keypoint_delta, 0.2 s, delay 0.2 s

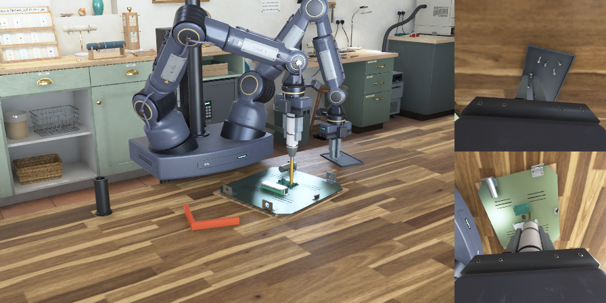R 188 424 1457, 0 100 0, 61 0 -79, 35. L 384 590 1766, 0 100 0, 89 0 46, 10. Base. Camera 614, -1 31 95, 100 2 0

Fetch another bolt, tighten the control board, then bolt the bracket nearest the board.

R501502502521500472479500528 L501507499504501503496501499 B500500500
